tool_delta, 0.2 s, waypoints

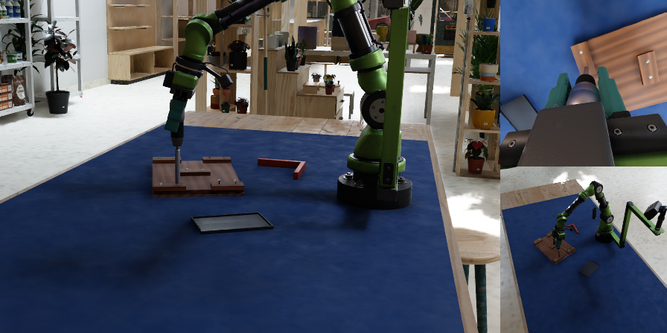R -168 268 1519, -28 96 1, 1 -1 100, 37. Camera 434, 1 23 97, 100 -2 0

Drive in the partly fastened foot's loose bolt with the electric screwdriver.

R498500505500501500463
